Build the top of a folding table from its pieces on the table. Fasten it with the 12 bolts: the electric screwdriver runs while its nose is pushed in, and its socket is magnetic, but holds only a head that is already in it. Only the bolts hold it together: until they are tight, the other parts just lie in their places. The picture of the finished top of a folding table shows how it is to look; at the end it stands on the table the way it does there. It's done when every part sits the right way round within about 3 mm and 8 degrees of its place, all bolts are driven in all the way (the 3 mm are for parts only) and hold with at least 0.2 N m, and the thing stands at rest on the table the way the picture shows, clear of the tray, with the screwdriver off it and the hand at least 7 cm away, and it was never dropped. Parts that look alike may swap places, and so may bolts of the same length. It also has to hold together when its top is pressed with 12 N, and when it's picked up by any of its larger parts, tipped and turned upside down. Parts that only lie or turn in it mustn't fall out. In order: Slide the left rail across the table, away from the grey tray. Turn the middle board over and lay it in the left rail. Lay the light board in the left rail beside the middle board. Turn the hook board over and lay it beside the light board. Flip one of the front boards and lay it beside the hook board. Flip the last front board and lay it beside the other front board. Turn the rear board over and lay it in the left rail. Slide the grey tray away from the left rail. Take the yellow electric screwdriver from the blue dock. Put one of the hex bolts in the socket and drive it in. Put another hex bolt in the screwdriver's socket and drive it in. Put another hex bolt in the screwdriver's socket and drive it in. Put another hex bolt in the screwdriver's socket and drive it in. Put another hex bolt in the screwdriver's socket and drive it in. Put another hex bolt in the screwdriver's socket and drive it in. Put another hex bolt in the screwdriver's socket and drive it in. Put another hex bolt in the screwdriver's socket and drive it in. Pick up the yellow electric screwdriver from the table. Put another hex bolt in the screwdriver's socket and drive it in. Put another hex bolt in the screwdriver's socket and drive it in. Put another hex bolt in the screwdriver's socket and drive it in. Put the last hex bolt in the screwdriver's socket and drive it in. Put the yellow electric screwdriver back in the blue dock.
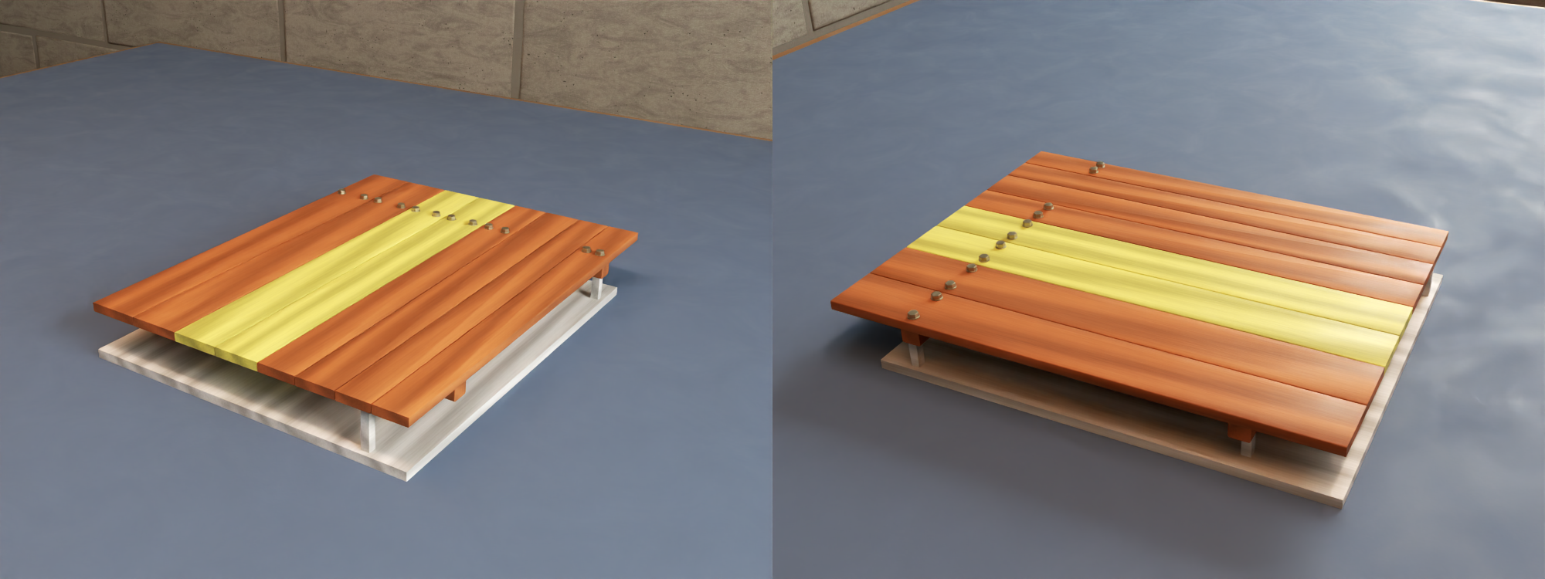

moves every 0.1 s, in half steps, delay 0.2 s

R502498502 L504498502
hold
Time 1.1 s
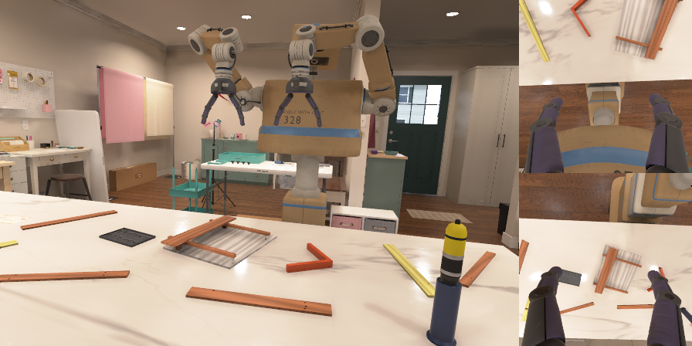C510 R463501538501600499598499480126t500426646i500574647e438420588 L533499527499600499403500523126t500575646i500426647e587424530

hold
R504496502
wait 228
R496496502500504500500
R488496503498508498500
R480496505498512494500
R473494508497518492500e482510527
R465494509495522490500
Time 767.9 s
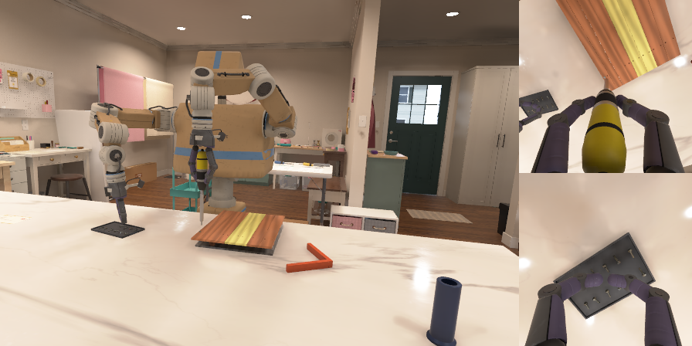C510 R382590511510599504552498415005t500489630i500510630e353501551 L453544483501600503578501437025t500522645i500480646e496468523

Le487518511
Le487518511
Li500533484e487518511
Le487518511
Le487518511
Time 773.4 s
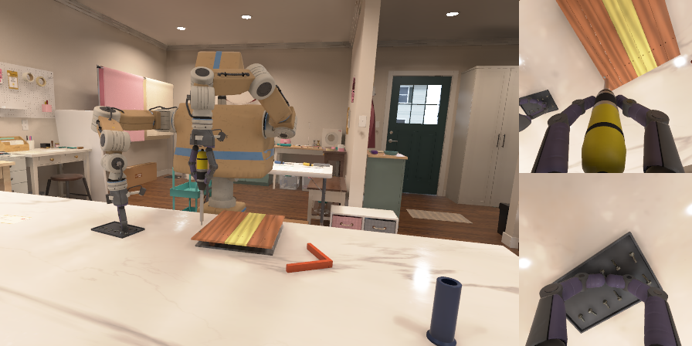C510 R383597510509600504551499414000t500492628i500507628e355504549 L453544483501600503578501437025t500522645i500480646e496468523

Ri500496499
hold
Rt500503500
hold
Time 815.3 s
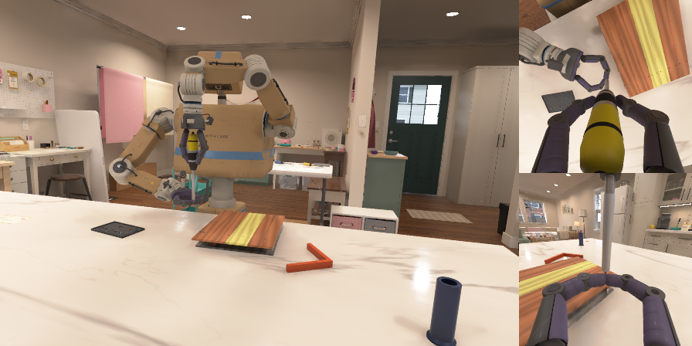C510 R447571505551503414414497449000t500493629i500506629e359557575 L443532503502600504584500446025t500521645i500480646e494459531

L502496502500492500500
L502496502500492500500
Rt500503499 L502498504500490500500
L502498504500486500500
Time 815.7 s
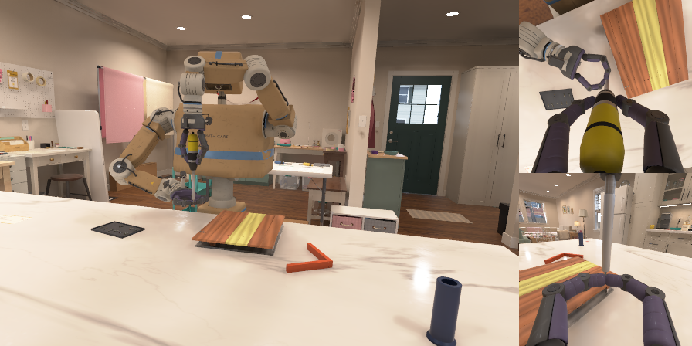C510 R447571505551503414414497449000t500493629i500506630e359557575 L443532503502600504587500452025t500521645i500480646e494459530

L502496502500484500500
L502496502500482500500
L502498502500484500500
hold
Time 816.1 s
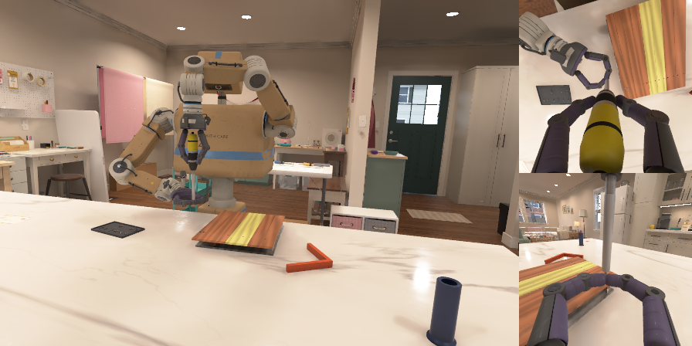C510 R447571505551503414414497449000t500494630i500506630e359557575 L443532503501600504592500461025t500521645i500480646e493460530

L502496504500502500500
hold
hold
hold
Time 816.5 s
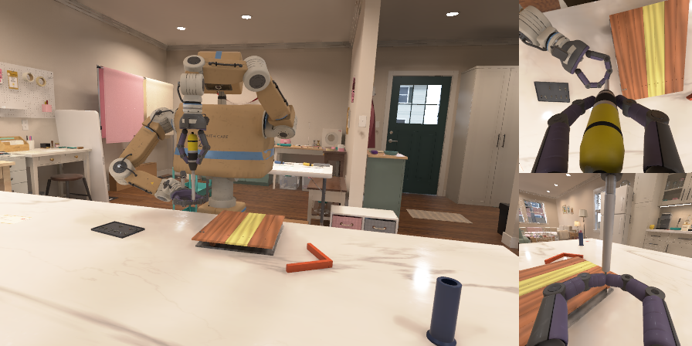C510 R447571505551503414414497449000t500494630i500506630e359557575 L443532503501600504594500465025t500521645i500480646e493460530

hold
Le495516490
hold
L504498502
hold
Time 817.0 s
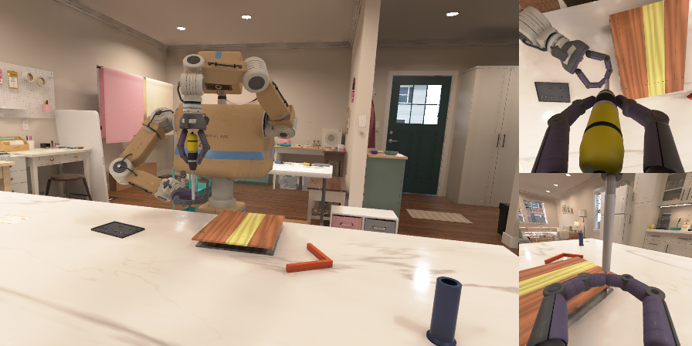C510 R447571505551503414414497449000t500494630i500506630e359556575 L443532503501600504593500464025t500521645i500480646e493461529

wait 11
L502496504
hold
L502494504e500494506
hold
